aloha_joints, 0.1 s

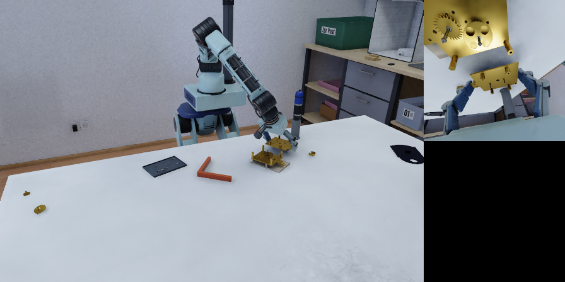R joints 26 56 40 94 -1 54 -116, 483 149 36, -29 50 -82, -87 -50 0, 112. Torso joints 292. Base. Camera 1588 -572 663, -85 31 -43, 35 94 -1
[0.461, 0.983, 0.690, 1.641, -0.024, 0.949, -2.024, 0.81, 0.292, 0.000, 0.000, 0.000]

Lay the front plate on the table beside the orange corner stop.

[0.455, 0.988, 0.688, 1.629, -0.024, 0.955, -2.020, 0.71, 0.292, 0.000, 0.000, 0.000]
